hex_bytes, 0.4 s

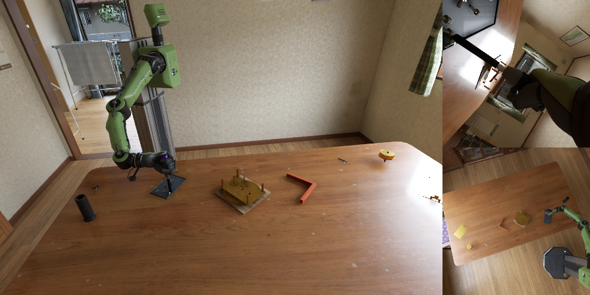R -214 525 735, 75 5 -66, 66 4 75, 0, tips 35 62 104, 20 36 70, 5 35 70, -10 32 63. Base. Camera 1440, -3 51 86, 100 6 0

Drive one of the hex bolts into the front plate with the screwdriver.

7FE77481985780E804FFF800800800800800800800800800800800800800800800
